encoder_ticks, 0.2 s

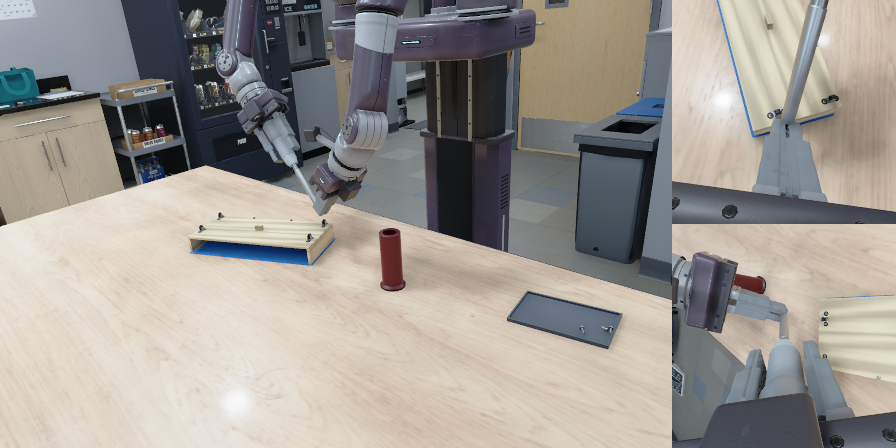R joints 0 32 61 67 70 43 -93, 431 -46 229, 2 65 -76, 50 -67 -55, 35. L joints 1 55 58 51 71 43 24, 432 54 126, 0 -64 -77, -100 0 0, 1. Torso joints 890. Base. Camera 1031 804 487, -59 -70 -39, -73 67 -10
2052,2410,2747,2815,2844,2540,992,35,2062,2674,2711,2626,2852,2532,2321,1,890,0,0,2048

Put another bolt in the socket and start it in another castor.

2049,2402,2757,2807,2836,2541,943,0,2062,2674,2711,2625,2852,2532,2321,0,890,0,0,2048
